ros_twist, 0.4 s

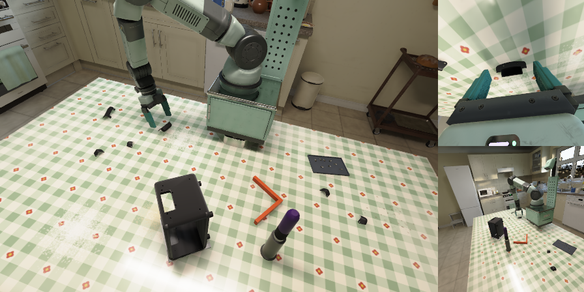R 90 -336 45, 8 34 -94, -97 23 1, 90. Camera 764 76 651, -70 -14 -70, -28 95 9

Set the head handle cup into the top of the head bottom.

twist: {linear: {x: 0.003, y: 0.004, z: -0.056}, angular: {x: 0.00, y: 0.00, z: 0.02}}
gripper: {position: 0.090}
